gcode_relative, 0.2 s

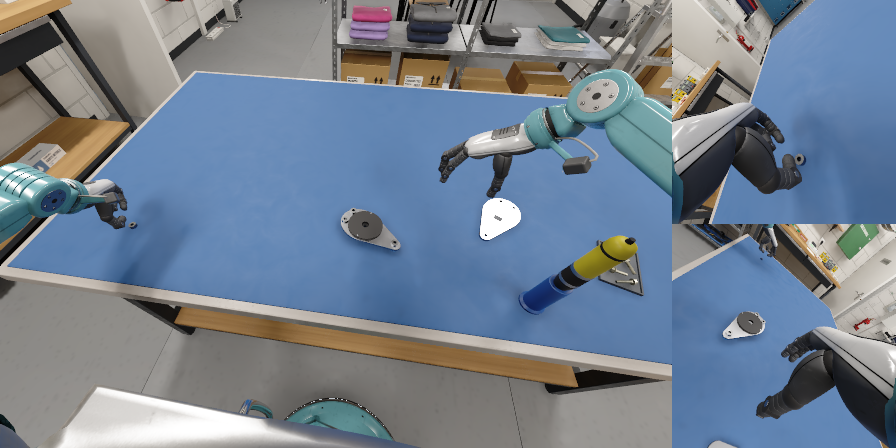R 596 -192 908, 1 0 -100, 34 94 0, 80, tips 16 1 126, 21 95 126, 4 97 125. L 476 573 794, 0 -1 -100, -86 -50 1, 12, tips 18 -28 106, 17 -66 108, 7 -44 74. Base. Head 9 53. Camera 163 12 1299, 59 10 -80, 16 -99 0

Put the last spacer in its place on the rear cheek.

T1 G91 G1 X0.0 Y0.0 Z0.0 A0.0 B0.0 C0.0 S80.5
T2 G91 G1 X-0.3 Y1.6 Z-0.5
